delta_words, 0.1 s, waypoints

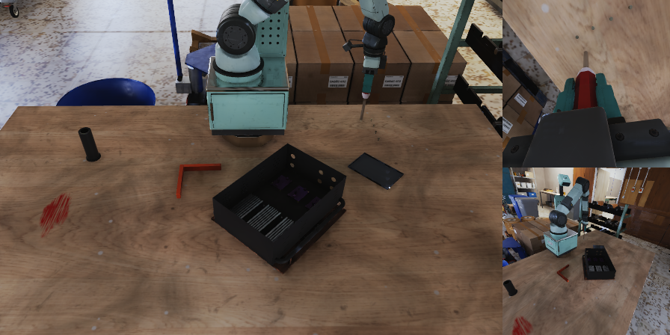R 404 749 1239, 2 100 -2, -28 -1 -96, 27. Camera 897, 0 67 74, 100 0 0

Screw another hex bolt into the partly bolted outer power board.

R left 1 up 4 near 1 cw 1 close 27
